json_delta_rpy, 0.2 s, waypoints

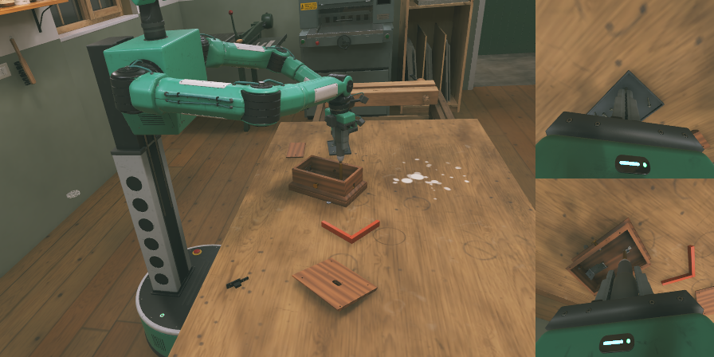R 655 19 199, 1 1 -100, 65 -76 0, 35. L 649 378 15, 0 0 -100, -75 -66 0, 2. Base. Camera 738 -1306 801, -23 85 -48, 97 21 -10

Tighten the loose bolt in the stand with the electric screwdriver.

{"right": {"position": {"x": -0.1, "y": 0.1, "z": -0.7}, "rotation": {"roll": -0.2, "pitch": 0.1, "yaw": 0.0}, "grip": 0.00}, "left": {"position": {"x": -0.1, "y": 0.1, "z": -0.3}, "rotation": {"roll": 0.1, "pitch": 0.0, "yaw": 0.0}, "grip": 0.00}, "base": {"forward": 0.0, "left": 0.1, "turn_left": 0.0}}
